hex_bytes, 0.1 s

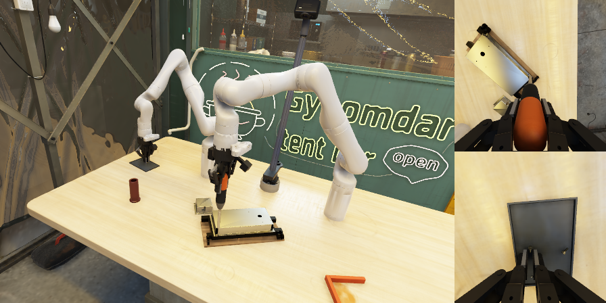R -407 696 1339, 0 100 0, -65 0 -76, 8. L 20 462 745, 0 100 0, -56 0 -83, 35. Camera 1484, 3 42 91, 100 -8 0

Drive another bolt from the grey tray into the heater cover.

800800800800800800F6A800800800800800800B42
